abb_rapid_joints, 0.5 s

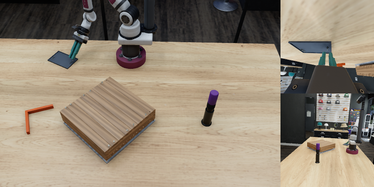R joints 114 43 138 89 53 -15, 35 -331 38, 57 -42 -71, 59 81 0, 10. Camera 1241 123 1080, -67 -4 -74, -5 100 -1
MoveAbsJ [114.1,42.7,137.9,89.3,53.0,-15.0], vmax, fine, tool0;
g_MoveTo 10.2;

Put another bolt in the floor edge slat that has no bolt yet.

MoveAbsJ [113.8,44.7,137.2,91.0,53.1,-17.0], vmax, fine, tool0;
